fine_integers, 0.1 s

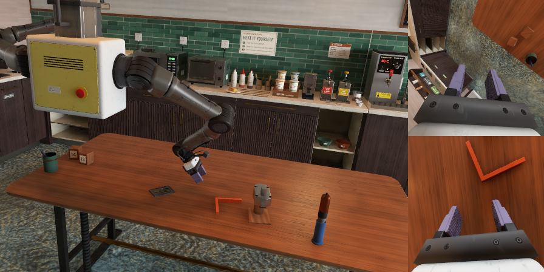R 365 -404 113, 5 -57 -82, -100 -2 -5, 62. L 527 403 648, 56 15 -82, -79 -21 -58, 43. Base. Camera -1150 -770 867, 92 22 -33, 25 -97 6
36465,-40442,11265,18955,-18906,6472,6200,52699,40263,64822,-20710,15831,-5032,4266,0,0,0

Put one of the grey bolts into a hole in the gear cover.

36827,-35224,10834,20292,-17302,7436,6200,52692,40265,64835,-20711,15836,-5039,4266,0,0,0
